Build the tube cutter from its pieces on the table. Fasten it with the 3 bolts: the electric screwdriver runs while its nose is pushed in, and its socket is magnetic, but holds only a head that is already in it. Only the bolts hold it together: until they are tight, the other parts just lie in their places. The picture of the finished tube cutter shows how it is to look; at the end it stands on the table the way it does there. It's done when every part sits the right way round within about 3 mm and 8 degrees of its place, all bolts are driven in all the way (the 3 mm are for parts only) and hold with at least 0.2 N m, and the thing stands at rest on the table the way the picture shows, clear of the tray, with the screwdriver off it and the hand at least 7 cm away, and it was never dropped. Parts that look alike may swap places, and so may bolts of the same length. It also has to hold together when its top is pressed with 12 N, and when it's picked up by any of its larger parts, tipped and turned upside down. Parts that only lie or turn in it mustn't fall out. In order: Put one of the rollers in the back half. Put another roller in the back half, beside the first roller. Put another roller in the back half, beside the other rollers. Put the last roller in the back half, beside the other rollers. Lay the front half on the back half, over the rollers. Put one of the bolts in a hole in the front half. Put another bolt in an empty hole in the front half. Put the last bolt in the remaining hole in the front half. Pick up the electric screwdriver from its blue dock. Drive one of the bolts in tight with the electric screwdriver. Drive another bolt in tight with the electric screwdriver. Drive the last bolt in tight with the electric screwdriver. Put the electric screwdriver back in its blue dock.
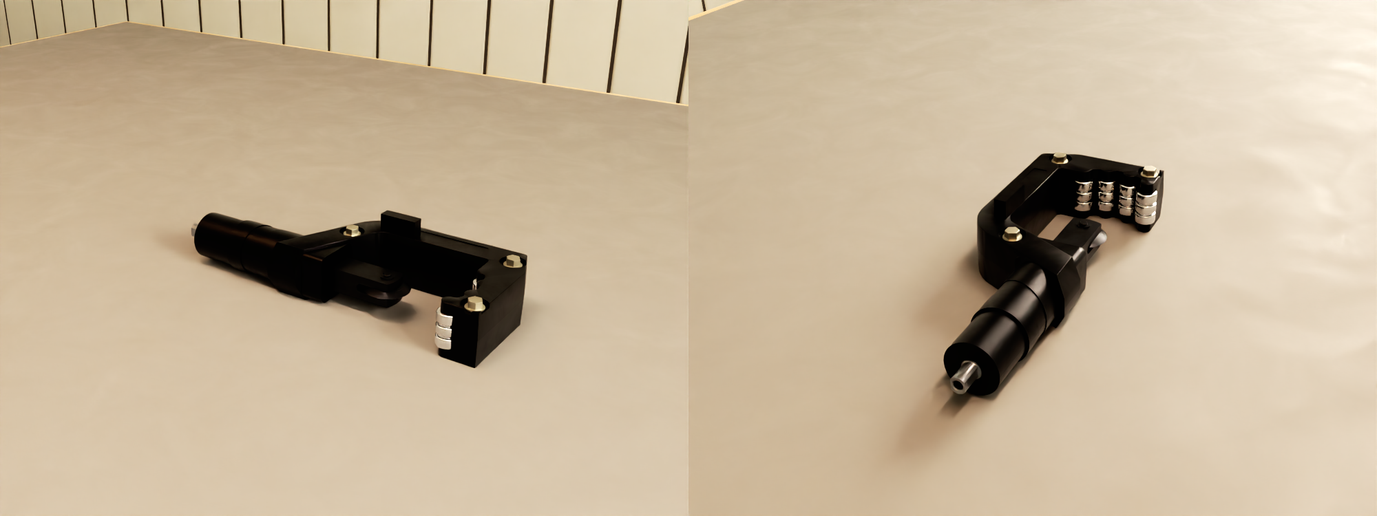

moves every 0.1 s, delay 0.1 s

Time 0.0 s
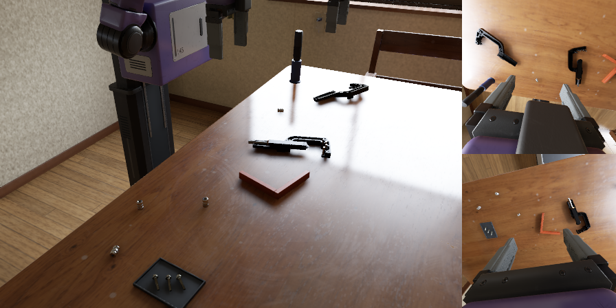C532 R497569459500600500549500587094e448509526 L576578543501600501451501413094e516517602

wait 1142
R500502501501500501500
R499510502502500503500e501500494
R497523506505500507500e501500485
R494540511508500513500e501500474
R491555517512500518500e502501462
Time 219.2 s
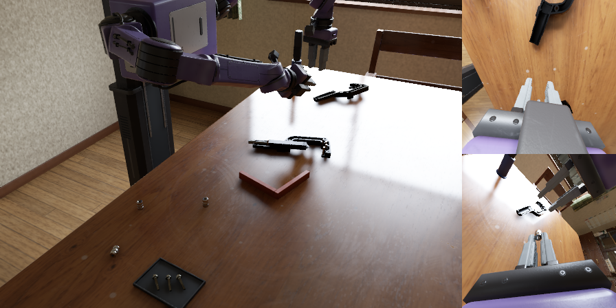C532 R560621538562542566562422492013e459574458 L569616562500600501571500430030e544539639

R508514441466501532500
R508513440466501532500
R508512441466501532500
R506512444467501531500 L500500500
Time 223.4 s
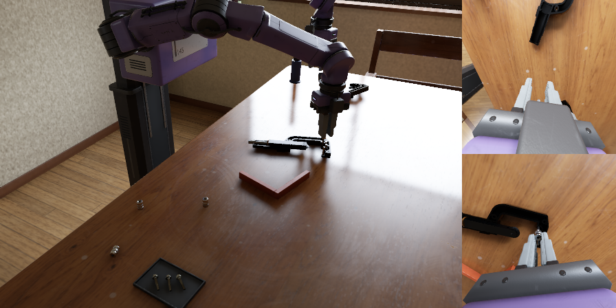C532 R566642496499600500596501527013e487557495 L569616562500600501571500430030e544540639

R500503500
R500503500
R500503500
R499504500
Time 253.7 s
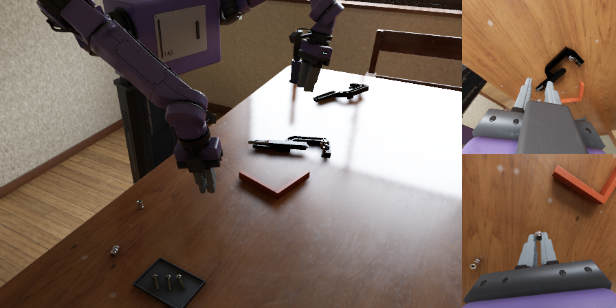C532 R486642435519598511597483485013e411544462 L552617519476596487533495406030e560548609

R528473544519496464500 L473502469471520525500
R529474548519497463500 L474501469469519525500
R529474551519497462500 L473500469468518524500
R529474552518497462500 L474499469466516523500
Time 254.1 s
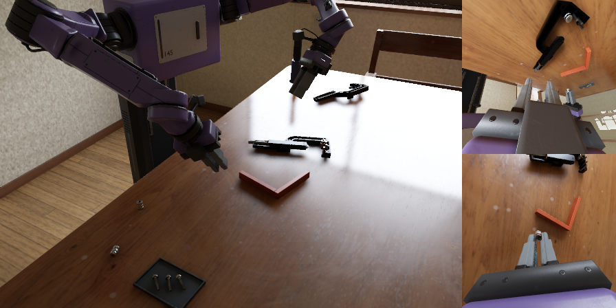C532 R494633448551581530586453482013e395553459 L543618510448580471515475404030e564561609

R528474552518498462500 L475499470465514522500e504551491
R527473551518498462500e478552498 L476499471464512521500
R526472549518499462500 L477498473463511521500e498555488
R524472546517499463500 L477496474463509520500
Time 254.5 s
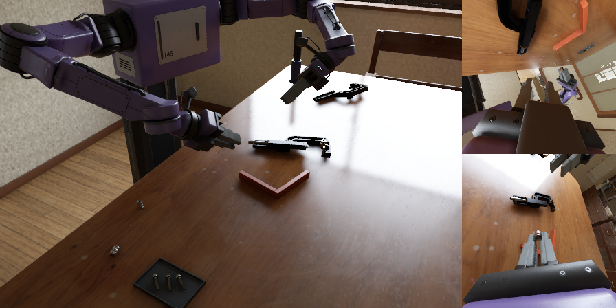C532 R502626463575549544563427474013e385568458 L535618501426553458509446416030e566575606

R521477541515500467500 L477497476464506520500
R517483534512501473500 L476498477467504518500
R512487524509501480500 L474498477472502515500
R508492515506501486500 L472499477479501511500
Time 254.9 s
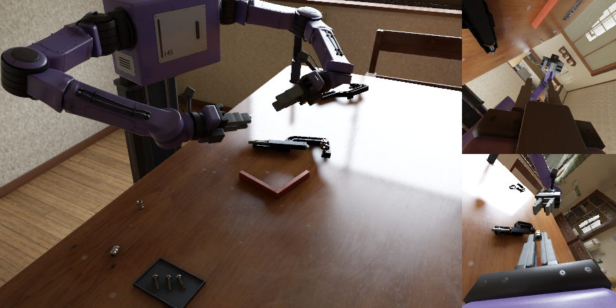C532 R509618476585513550536415462013e385580457 L528616493414519452516422440030e564590602

R504495508 L472500477487500507500
L475500480493500504500e491516483
L481500485
L487501491
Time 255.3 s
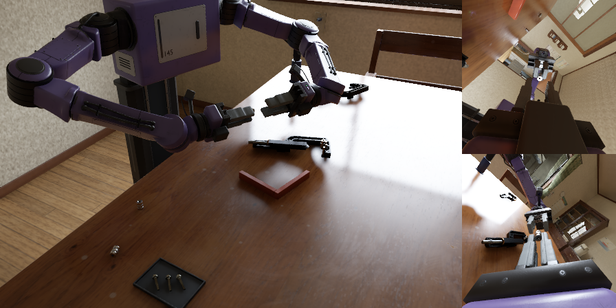C532 R511616480587501550525413457013e386585457 L520616486413502451524414455030e560598595

hold
hold
hold
hold
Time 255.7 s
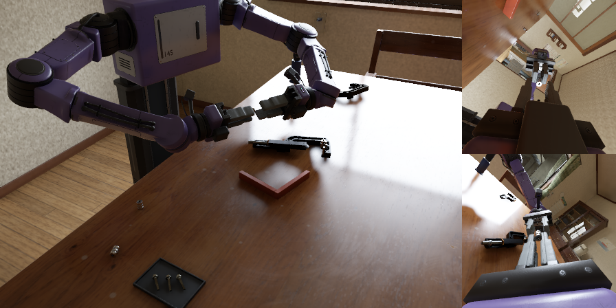C532 R511616480587500550525413457013e386585457 L517616484413500451524414456030e559600593

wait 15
L498500499
L496500498
L492500495
L488500493
L487500492
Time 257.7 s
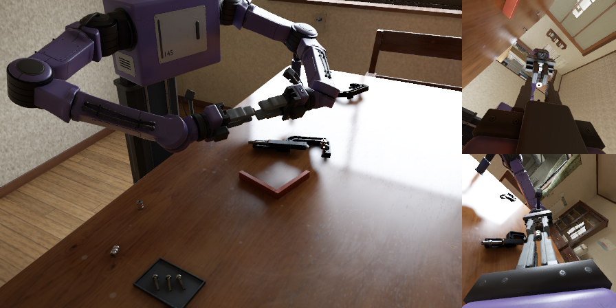C532 R511616480587500550525413457013e386585457 L516616483413500451525414456030e559600593

L489500493
L493499495
L496499497
hold
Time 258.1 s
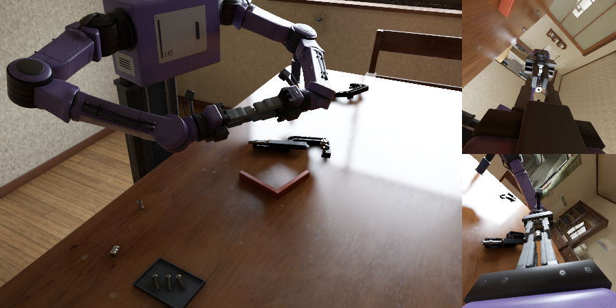C532 R511616480587500550525413457013e386585457 L513616481413500451524414456030e558600591

hold
L500500500500500500470
hold
hold
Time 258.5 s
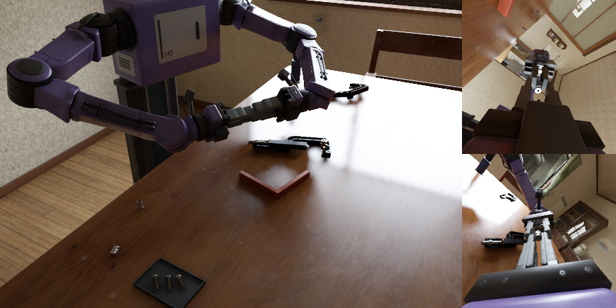C532 R511616480587500550525413457013e386585457 L512616481413500451524414456018e558600590

hold
hold
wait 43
R500500500500500500515
R500500500500500500511
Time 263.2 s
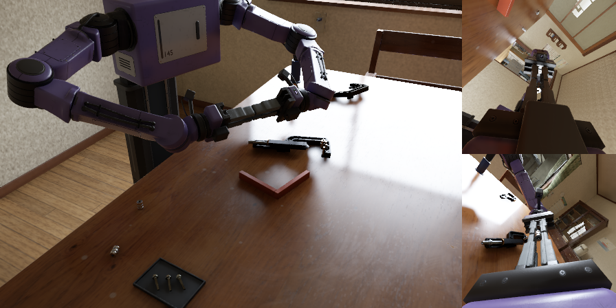C532 R511616480587500550525413457013e386585457 L512616481413500451525414456013e558600590

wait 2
R499500500
R497500499
R492500496499500501500 L501500500
R483501490497500503500 L503500502500500499500
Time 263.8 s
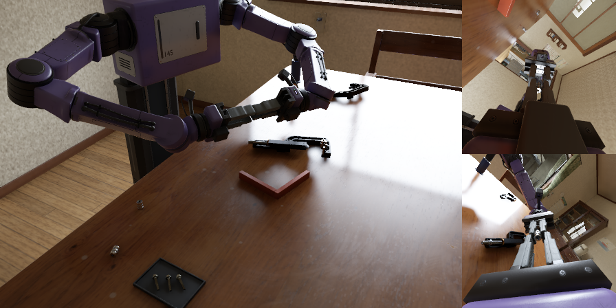C532 R511616480587500550525413457024e386585457 L512616481413500451524414456013e558600590

R473504483493500507506 L508501504499500497500
R462509474486499513500 L516502507499500492500
R455513469480498519500 L523504509498501485500
R451515464475497524500 L529507510497502476500
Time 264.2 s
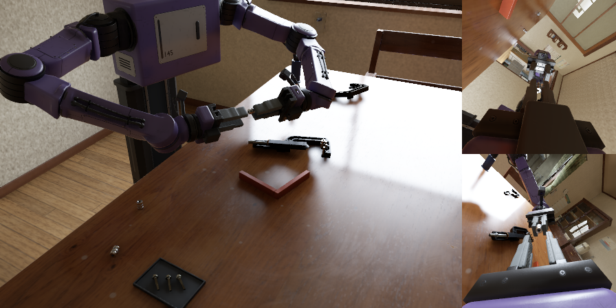C532 R504617476587508550530413462030e380582459 L514617482413502451522413456013e559599591

R449517460472496527500 L533509510496504468500
R448518458470495529500 L533511509495506462500e508468502
R446519455469494531500 L533511507495508459500
R444519454469493532500 L534512506496510458500
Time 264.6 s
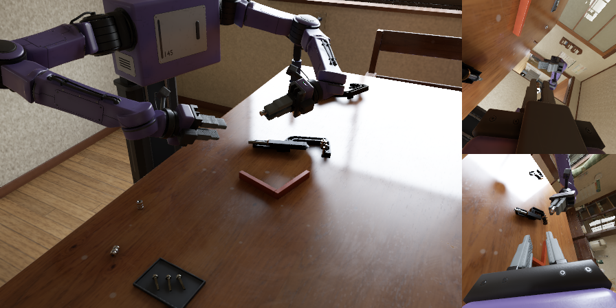C532 R489621466579541546552416487030e369576464 L523619485415524453496409460013e562591593

R443518452470492533500 L536511505497512458500
R442517450471491533500 L538512505498514459500
R442516449472490534500 L539513505499517459500
R442516449472489534500 L539513506500518460500
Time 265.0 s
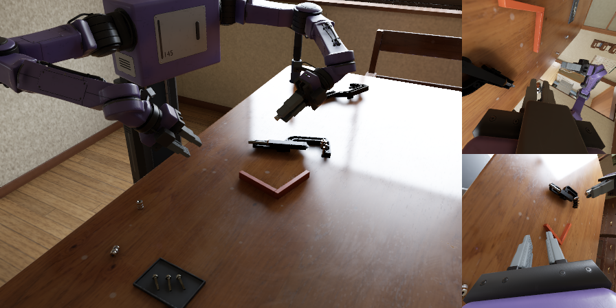C532 R473627452556575534576437515030e366574466 L533623486428557460454418467013e562581591

R444516452474488534500 L539512506502520461500e493476482
R448517457476488533500e511494493 L539511506503521462500
R454519463480489530500 L538510506505523463500
R463524470484491525500 L537511507507524464500
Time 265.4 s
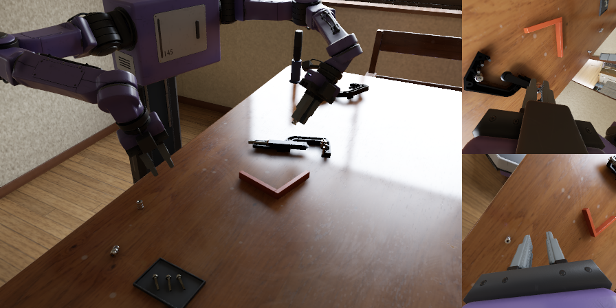C532 R456632438524596515588472538030e367571465 L545626488450582473420444479013e561574586

R472526476488493518500 L535511506509525465500
R480527483493496511500 L533512506510524467500
R487525489 L529515505510522471500
R493519494 L526518505509518477500
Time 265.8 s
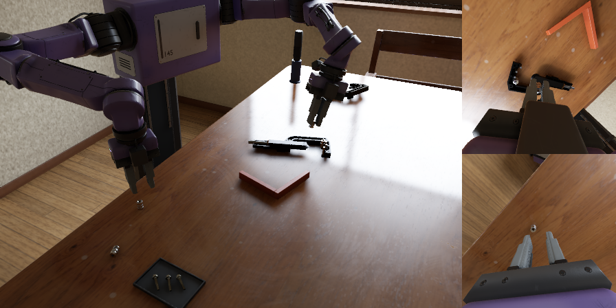C532 R446640430502600502588497547030e370572464 L556630490479597489402478499013e557569579

R496514497 L522522504507514483500
L517525503
L512525502
L507520501501502498500
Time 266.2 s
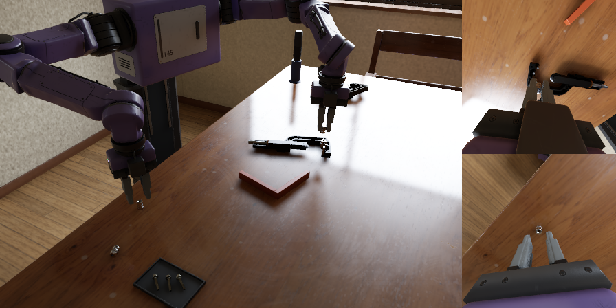C532 R445645428500600501588500548030e371572463 L563636491498600499401499515013e554569574

L504514500
hold
hold
hold
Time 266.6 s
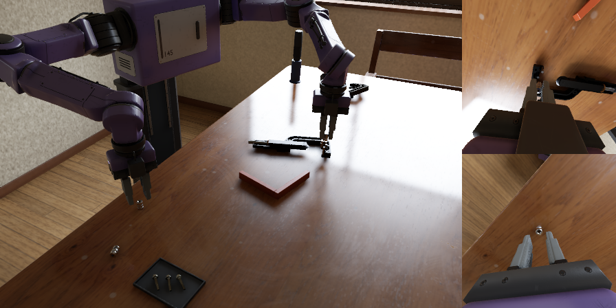C532 R445645428500600500588500548030e370572463 L565641491500600500401500517013e553571573

hold
L500500500
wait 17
L501501500
L502503501
L502504501
L501505502
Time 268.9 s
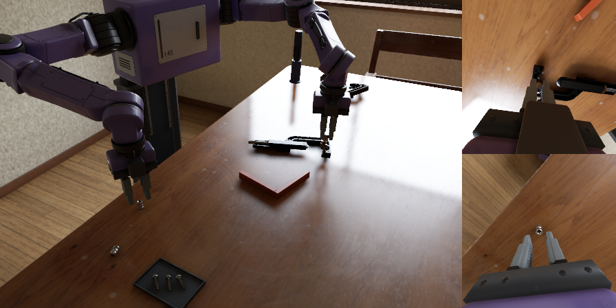C532 R445645428500600500588500548030e370572463 L565642491500600500401500517013e553572573

L501504501
L500504501
L499504500
L499505500
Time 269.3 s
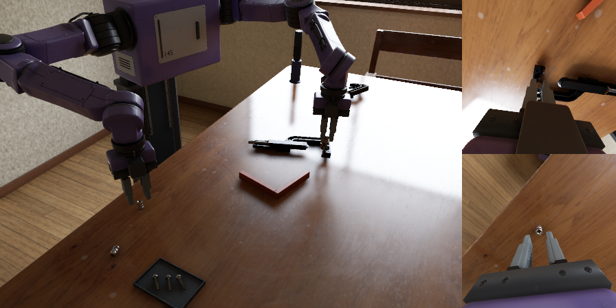C532 R445645428500600500588500548030e370572463 L566643492500600500401500517013e554572573

L499504500499500500500
L498503499
L498502499
L499502501
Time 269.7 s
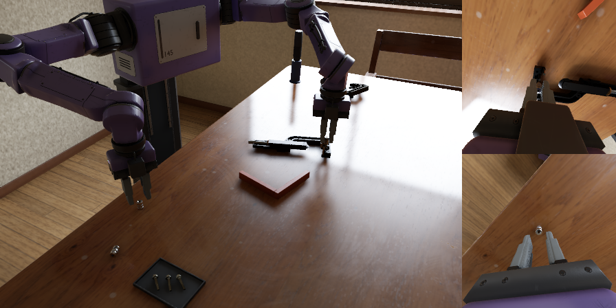C532 R445645428500600500588500548030e370572463 L566644492501600499401501517013e554573573

hold
L499503500
L499504499
L499505500
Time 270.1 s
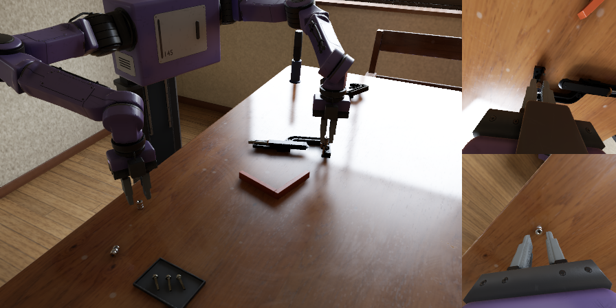C532 R445645428500600500588500548030e370572463 L566644492501600499401501517013e554572574

L499507500
L499510500
L499511500
L499508500
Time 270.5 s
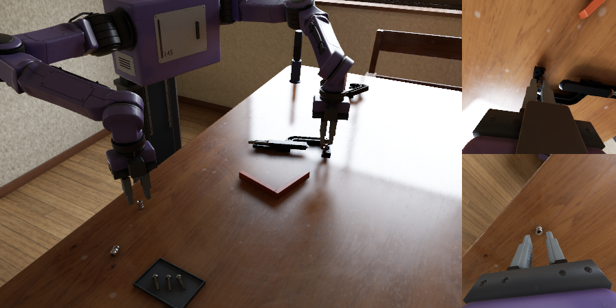C532 R445645428500600500588500548030e370572463 L566646492501600499401501517013e554573573

L499507500
L499508500
L499507500
L499505500
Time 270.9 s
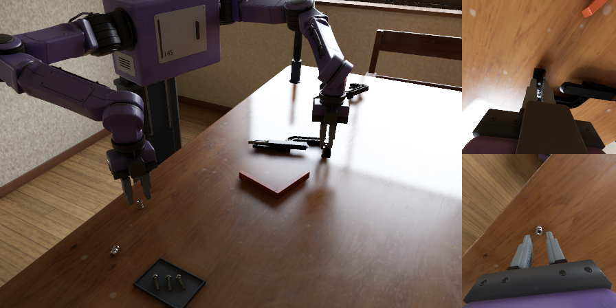C532 R445645428500600500588500548030e370572463 L566649492501600499401501517013e554574573

hold
hold
hold
hold
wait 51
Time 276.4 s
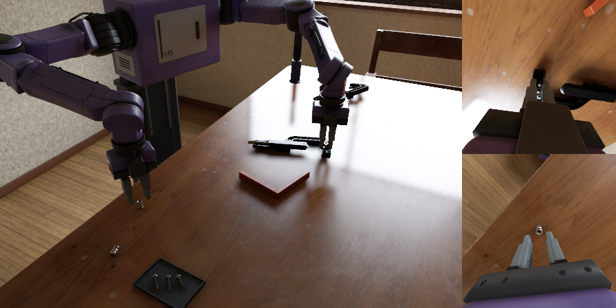C532 R445645428500600500588500548030e370572463 L566649492501600499401501517013e553575573

R500502500
R500504500
R500509500
R500513501
R500515501
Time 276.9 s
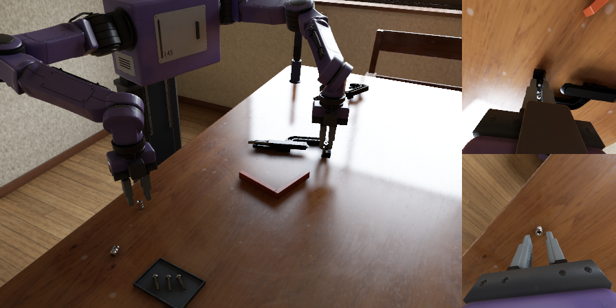C532 R445646428500600500588500548030e371573463 L566649492501600499401501517013e553575573

R500513502
R501509501
hold
hold
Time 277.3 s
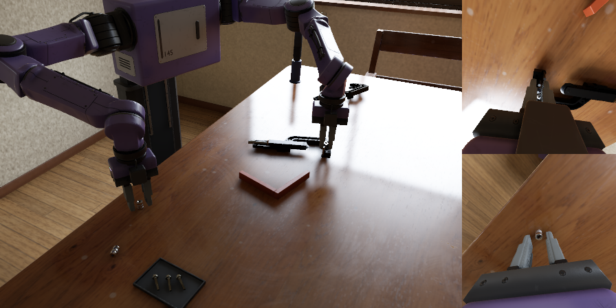C532 R445650429500600500588500548030e371573463 L566649492501600499401501517013e553575573

hold
R500500500500500500470
hold
hold
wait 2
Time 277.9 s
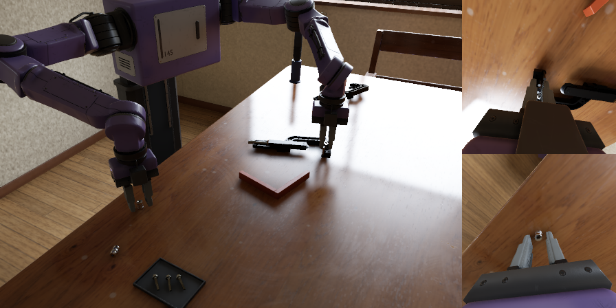C532 R445650429500600500588500548028e372573463 L566649492501600499401501517013e553575573

hold
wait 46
L499502500500500500515
R500498500 L499502500500500500505
R501494501500500498500 L500501500
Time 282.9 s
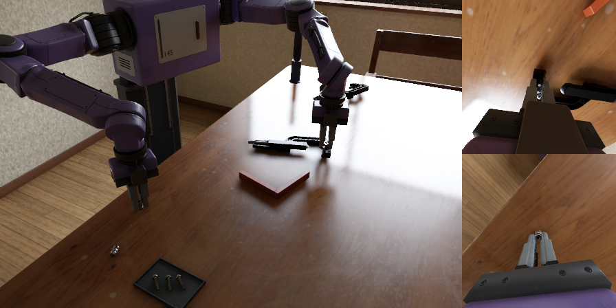C532 R445650429500600500588500548013e372573463 L565650492501600499401501517024e553575573

R505486503501501494500 L500498500
R509477506503502488500 L500494500500500501500
R517470511506503480500 L498487499500500503500e501499502
R525465516509504473500e473511517 L496480499499500506512
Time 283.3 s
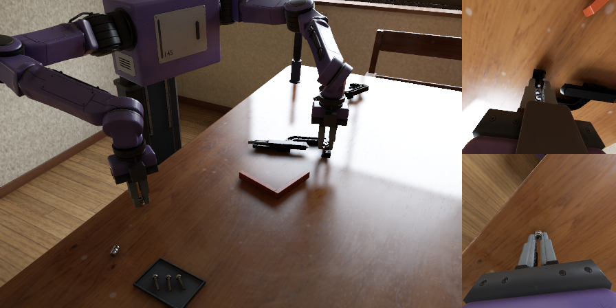C532 R446647429505600501588495547013e369573464 L565650491501600499401501517018e553575573

R534466523511505467500 L489474496497500513500
R540469528512506463500 L482471494495501519500
R546473533513506462500 L473469490492502527500
R549475536513506461500 L465470487490502533500
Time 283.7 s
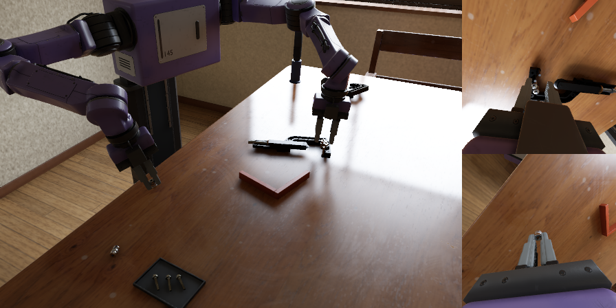C532 R454638435534594510584465541013e362577469 L563643491490600497402491517030e554575574

R551476539514505461500 L458473485489503537500
R551476540514504461500 L454474483488502539500
R551475540515504461500 L450475481488502540500
R550475538516504461500 L449474480488502540500
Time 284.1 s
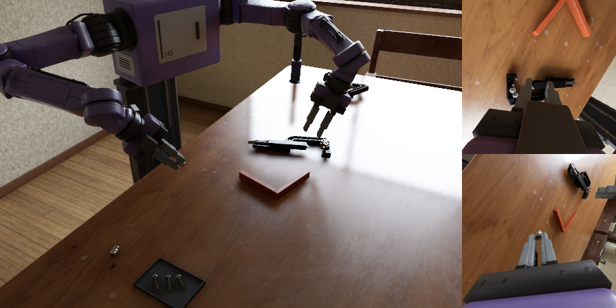C532 R469630446568571519565430530013e357580473 L552634487457589488411460522030e554578574

R546476535515504463500 L450476481488502538500
R542478532514503467500 L453478483489502535500
R538479529513503470500 L455480484489502534500
R536481527513502472500 L455479484489501535500
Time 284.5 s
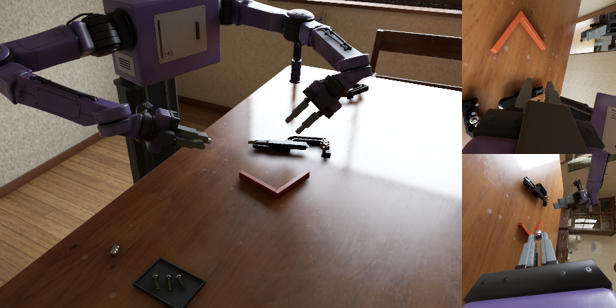C532 R484623458590536525533407515013e359580471 L536627481426564480433432530030e552585571

R532483524511502475500 L455478483488501537500e482534488
R526487518509502480500e524500484 L454477482488501537500
R518491511506503486500 L456478482489500534500
R510495506 L457481484491500528500
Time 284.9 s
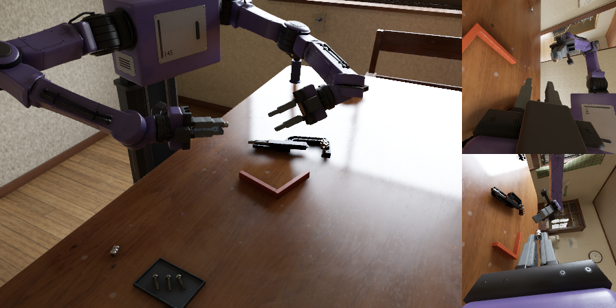C532 R494617466596508527508400503013e366578466 L523620476408530476462417540030e548593568

R504497503502501496500 L459484486493500521500
L462489488496500514500
L467493490
L475497493
